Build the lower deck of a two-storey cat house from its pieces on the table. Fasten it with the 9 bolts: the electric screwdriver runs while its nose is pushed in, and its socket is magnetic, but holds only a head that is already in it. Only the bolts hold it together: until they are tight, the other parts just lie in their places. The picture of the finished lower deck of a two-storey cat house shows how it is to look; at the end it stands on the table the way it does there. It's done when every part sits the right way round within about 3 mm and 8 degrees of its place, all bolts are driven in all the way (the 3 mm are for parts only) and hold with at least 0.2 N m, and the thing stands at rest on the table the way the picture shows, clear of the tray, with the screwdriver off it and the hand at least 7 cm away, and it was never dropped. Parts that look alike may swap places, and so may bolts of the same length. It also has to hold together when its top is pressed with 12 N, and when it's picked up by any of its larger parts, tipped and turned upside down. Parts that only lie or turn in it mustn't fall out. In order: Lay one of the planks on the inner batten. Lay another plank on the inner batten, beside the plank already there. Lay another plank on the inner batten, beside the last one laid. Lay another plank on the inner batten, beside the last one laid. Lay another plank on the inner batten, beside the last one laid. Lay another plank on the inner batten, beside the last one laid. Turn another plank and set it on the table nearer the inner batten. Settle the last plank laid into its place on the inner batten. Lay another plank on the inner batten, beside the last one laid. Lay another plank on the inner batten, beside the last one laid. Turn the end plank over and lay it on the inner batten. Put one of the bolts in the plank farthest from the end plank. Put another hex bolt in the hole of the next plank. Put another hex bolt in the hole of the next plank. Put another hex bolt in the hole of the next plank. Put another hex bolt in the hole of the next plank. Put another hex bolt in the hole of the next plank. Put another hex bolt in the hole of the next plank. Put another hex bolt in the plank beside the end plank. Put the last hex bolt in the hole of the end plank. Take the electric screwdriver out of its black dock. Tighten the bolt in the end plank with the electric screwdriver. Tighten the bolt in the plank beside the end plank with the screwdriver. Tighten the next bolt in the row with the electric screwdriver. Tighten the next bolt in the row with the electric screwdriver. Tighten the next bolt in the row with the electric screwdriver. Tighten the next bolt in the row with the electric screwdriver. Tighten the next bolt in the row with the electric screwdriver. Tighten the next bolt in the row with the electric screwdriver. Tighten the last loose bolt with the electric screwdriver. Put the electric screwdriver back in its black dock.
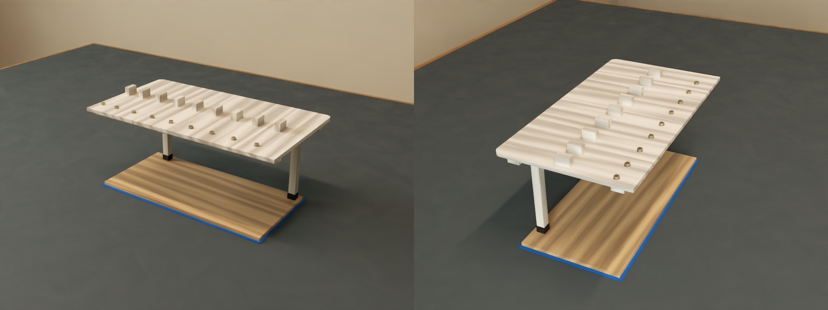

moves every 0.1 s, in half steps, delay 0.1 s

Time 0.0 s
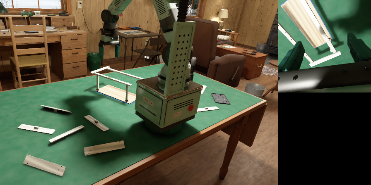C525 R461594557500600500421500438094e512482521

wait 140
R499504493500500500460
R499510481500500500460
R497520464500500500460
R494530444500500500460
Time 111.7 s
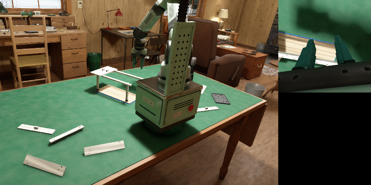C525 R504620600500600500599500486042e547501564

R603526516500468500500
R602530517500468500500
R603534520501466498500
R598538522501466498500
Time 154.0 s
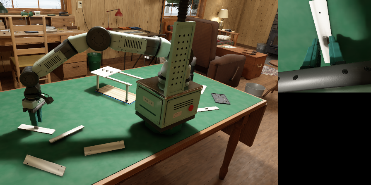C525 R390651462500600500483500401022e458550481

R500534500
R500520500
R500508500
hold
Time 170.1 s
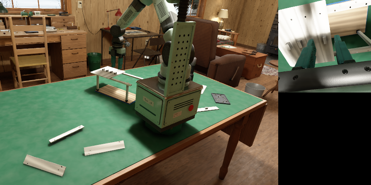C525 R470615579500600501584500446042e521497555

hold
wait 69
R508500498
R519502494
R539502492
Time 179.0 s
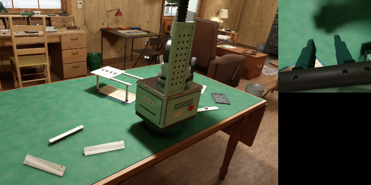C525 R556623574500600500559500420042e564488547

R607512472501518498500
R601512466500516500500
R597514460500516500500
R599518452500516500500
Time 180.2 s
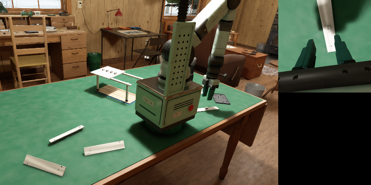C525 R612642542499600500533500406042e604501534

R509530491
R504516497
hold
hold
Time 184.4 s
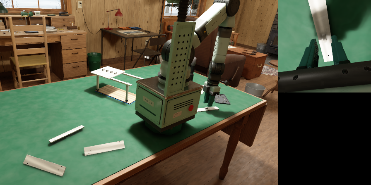C525 R613649541500600500533500406031e607510543

R500530500
R497518501
hold
R500502500
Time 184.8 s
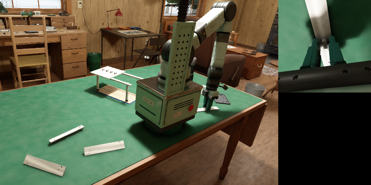C525 R613657541500600500533500406022e608517549

R500500500500500500478
hold
R500500500
hold
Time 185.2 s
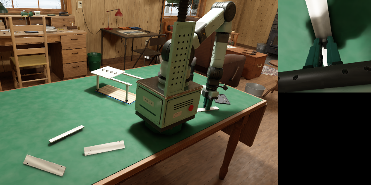C525 R613657541500600500533500406015e608517549

hold
hold
hold
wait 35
R500490500
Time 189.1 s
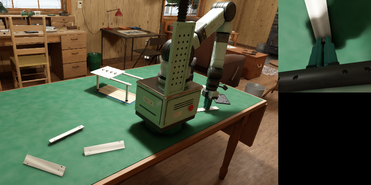C525 R613657541500600500533500406007e608517549

R497476501
R490458510500502500500
R478444524500504500500
R457442540500516500500
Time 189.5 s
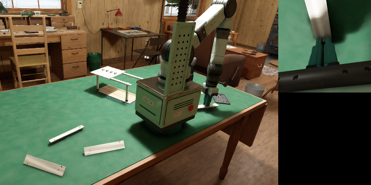C525 R612652542500600500532500405007e606512546

R437446557500530500500
R425458566500544500500
R417464568500554500500
R414470560499556502500
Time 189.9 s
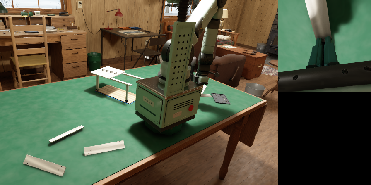C525 R598640555501600500507500400007e593501547

R412472557499556502500
R407474554500558500500
R408474547500558500500
R402474542502558501500
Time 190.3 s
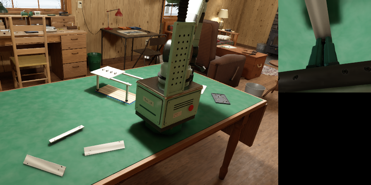C525 R581634565501600499470499405007e575495552

R400476532502556501500
R394474526502558501500
R396472518499558502500
R395466513499558502500e401478473
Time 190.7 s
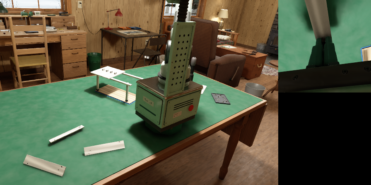C525 R559629573501600500432501426007e555491553

R393464507500558500500
R394462501500558500500
R395460497501558503500
R396464493501558503500
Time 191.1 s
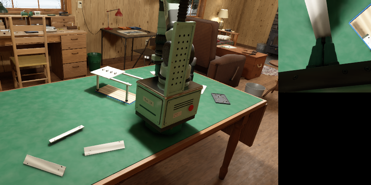C525 R536621574501600500408501462007e534486545

R396470491500558500500
R391476490500558500500
R391482490500558500500
R389490494499558502500
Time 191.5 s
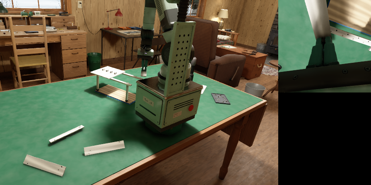C525 R511614572500600500401500510007e518484533

R387500497499556502500
R394512499500548500500
R400520500502538501500
R419528501502524501500
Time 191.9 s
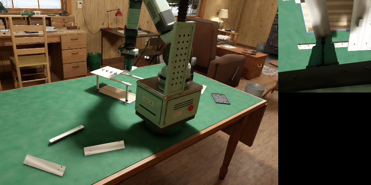C525 R490614571501600500410501544007e502489526

R442536502
R469532503499502502500
R487524502
R497516501
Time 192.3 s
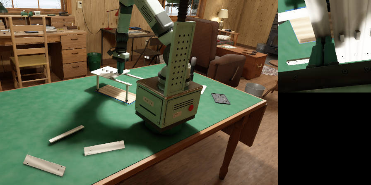C525 R477621572501600500416500554007e492496526

R500508500
R502504501
hold
hold
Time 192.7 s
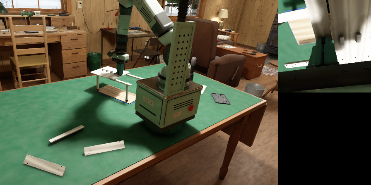C525 R476623572500600500416500554007e492498528

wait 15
R497502501
R495504502500502500500
R496506503
R497504501
R499504502
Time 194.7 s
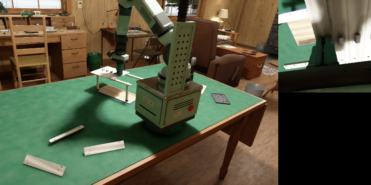C525 R476624572500600500416500554007e491498528

hold
R500504500
R500504500
hold
R500506500
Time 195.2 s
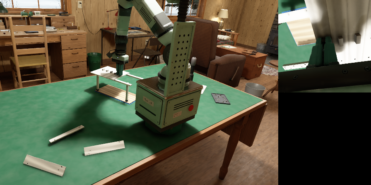C525 R476624572500600500416500554007e491499529

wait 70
R500506500500500500515
R500506500500500500512
hold
hold
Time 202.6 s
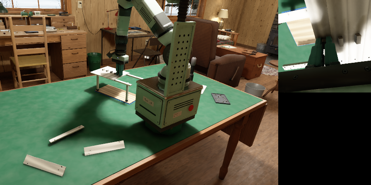C525 R476625572500600500416500554016e491499529

hold
hold
R500496500
R502482501
R508464502500500500523
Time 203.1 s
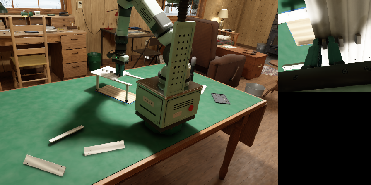C525 R476625573500600500416500554019e491499529

R522448505
R543442512500498500500
R567450519
R590466522500498500500e547470505
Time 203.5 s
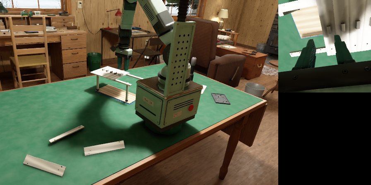C525 R482613574500600500415500553042e497493525

R604488523500498500500
R610504524501496498500
R609514521501496498500
R604516518500496500500
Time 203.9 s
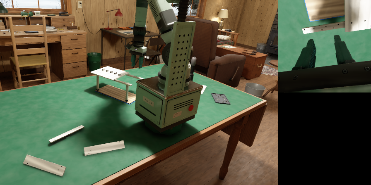C525 R504611579500600500414500552042e507488529

R604518518
R602518517500496500500
R604518514
R607518509501498498500
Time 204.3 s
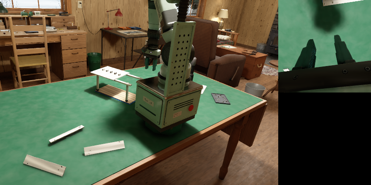C525 R524615583499600500413499550042e518488539

R605518508499496497500
R608518507
R607516509500498500500
R610514508500496500500
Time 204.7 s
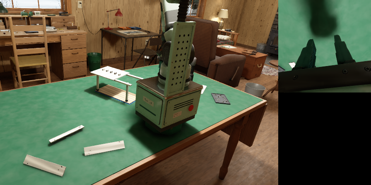C525 R547619585500600500412500548042e531489548

R610514508
R606516506501496498500
R605516508
R604514509500498500500
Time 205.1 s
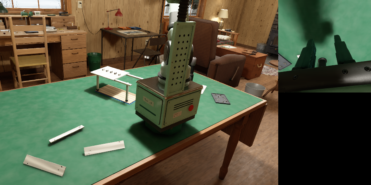C525 R574622587500600500411500545042e546492555

R603512511
R601514512
R604516518
R602518526501500498500
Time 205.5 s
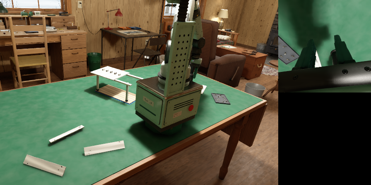C525 R596626590499600500410499544042e561498560

R599524536
R592528548
R583532561e539570542
R565536572
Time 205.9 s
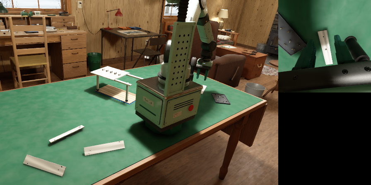C525 R617631599500600500410500544042e573508566

R548542579
R533546573
R520550554
R509546530
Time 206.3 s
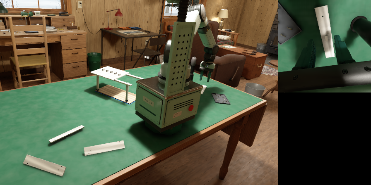C525 R626639612500600500410500544042e579525575

R501534514
R500520504
hold
R500502500
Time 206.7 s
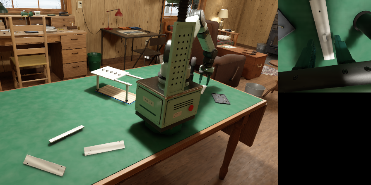C525 R627646616500600500410500544042e581533577

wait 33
R500500500500500500480
R500510500
R498524499
R499536497
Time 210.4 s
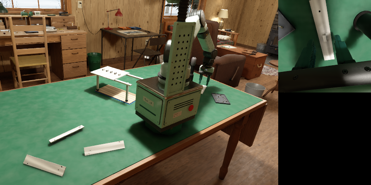C525 R627647617500600500410500544041e581534577

R501542498
R503534499
R500522500
R500510500
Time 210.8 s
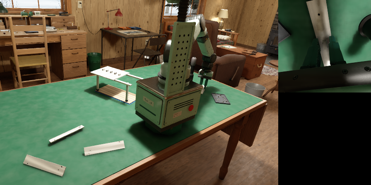C525 R627655616500600500410500544022e583539579

hold
hold
R499500502500500500478
hold
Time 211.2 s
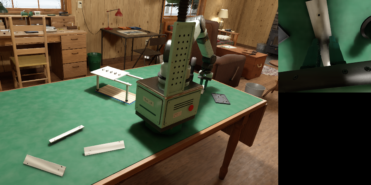C525 R627657616500600500410500544022e583540579

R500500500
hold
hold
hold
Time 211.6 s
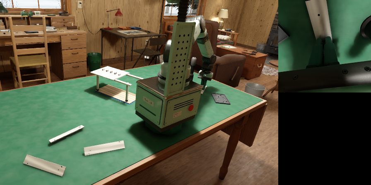C525 R627657616500600500410500544007e583540579

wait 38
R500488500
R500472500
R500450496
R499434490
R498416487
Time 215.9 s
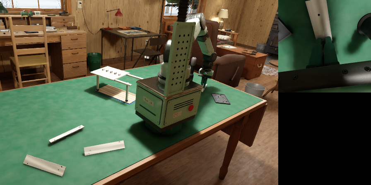C525 R627653616500600500410500544007e582536578

R497406485
R496396482
R492396477
R487396474
